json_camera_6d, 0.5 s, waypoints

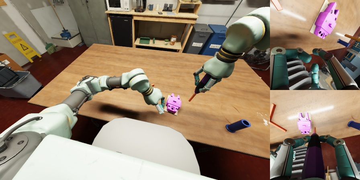R 323 -18 434, 2 63 78, 55 64 -53, 26, tips 0 -21 146, 17 10 145, -18 11 146. L 152 90 511, 60 56 57, 65 -76 6, 9, tips 0 0 146, 16 -10 109, -16 -10 109. Base. Camera 566, 0 -63 -78
{"right": {"position": [0.323, -0.018, 0.434], "rotation": [0.835, -0.439, 0.332, 0.550, 0.643, -0.533], "gripper": 0.026, "thumb": [0.000, -0.021, 0.146], "index": [0.017, 0.010, 0.145], "middle": [-0.018, 0.011, 0.146]}, "left": {"position": [0.152, 0.090, 0.511], "rotation": [-0.462, -0.335, 0.821, 0.652, -0.756, 0.058], "gripper": 0.009, "thumb": [0.000, 0.000, 0.146], "index": [0.016, -0.010, 0.109], "middle": [-0.016, -0.010, 0.109]}, "base": [0.000, 0.000, 0.000]}

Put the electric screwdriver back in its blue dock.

{"right": {"position": [0.323, -0.019, 0.433], "rotation": [0.835, -0.439, 0.331, 0.549, 0.642, -0.534], "gripper": 0.011, "thumb": [-0.001, 0.008, 0.128], "index": [-0.010, -0.010, 0.125], "middle": [0.014, -0.012, 0.120]}, "left": {"position": [0.152, 0.090, 0.512], "rotation": [-0.462, -0.335, 0.821, 0.652, -0.756, 0.058], "gripper": 0.010, "thumb": [0.000, 0.000, 0.146], "index": [0.016, -0.009, 0.109], "middle": [-0.016, -0.009, 0.110]}, "base": [0.000, 0.000, 0.000]}
